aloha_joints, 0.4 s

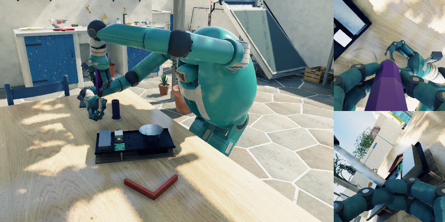R joints 58 33 -22 63 128 -71 55, 574 -45 110, 0 100 -6, 59 -5 -81, 0, tips 0 -5 129, 12 4 130, -12 3 130. L joints 120 38 -78 64 -67 83 -13, 582 -12 250, -3 -28 -96, 43 -87 24, 23, tips 0 20 145, 12 -20 146, -12 -20 146. Torso joints 423. Base. Camera 892 1031 590, -48 -78 -39, -86 52 1
[2.092, 0.664, -1.366, 1.118, -1.169, 1.453, -0.221, 0.18, 0.000, 0.020, 0.145, 0.012, -0.020, 0.146, -0.012, -0.020, 0.146, 1.008, 0.575, -0.392, 1.101, 2.226, -1.238, 0.957, 0.00, 0.000, -0.005, 0.129, 0.012, 0.004, 0.130, -0.012, 0.003, 0.130, 0.423, 0.000, 0.000, 0.000]

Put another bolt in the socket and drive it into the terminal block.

[2.093, 0.664, -1.365, 1.121, -1.169, 1.453, -0.218, 0.06, 0.000, 0.007, 0.140, 0.012, -0.008, 0.142, -0.012, -0.010, 0.143, 1.055, 0.678, -0.484, 1.231, 2.099, -1.170, 1.156, 0.00, 0.000, -0.003, 0.128, 0.012, 0.002, 0.129, -0.012, 0.001, 0.129, 0.423, 0.000, 0.000, 0.000]
